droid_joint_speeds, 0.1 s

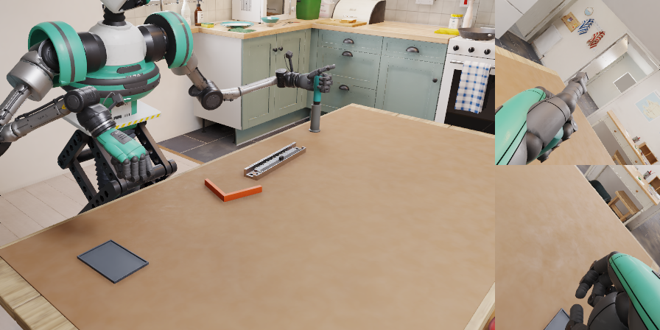R joints 25 55 -7 117 59 -79 8, 497 -285 175, 0 0 -100, 94 35 0, 1, tips 17 35 106, 18 59 108, 6 43 74, -10 40 66, -21 39 59. L joints 3 32 66 74 102 -58 12, 391 697 219, 87 -49 2, -49 -87 -2, 0, tips 65 -95 79, 21 -43 78, 5 -43 79, -11 -36 77, -29 -48 76. Torso joints 237. Base. Camera 1334 -843 658, -60 69 -41, 75 66 1

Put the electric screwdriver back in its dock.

[0.00, 0.00, 0.00, 0.00, 0.00, 0.00, 0.00, 0.99, 0.000, 0.000, 0.000, 0.000, 0.000, 0.000, 0.000, 0.000, 0.000, 0.000, 0.000, 0.000, 0.000, 0.000, 0.000, 0.02, -0.01, 0.00, -0.03, 0.01, -0.01, -0.05, 1.00, 0.000, 0.000, 0.000, 0.000, 0.000, 0.000, 0.000, 0.000, 0.000, 0.000, 0.000, 0.000, 0.000, 0.000, 0.000, 0.000, 0.000, 0.000, 0.00]
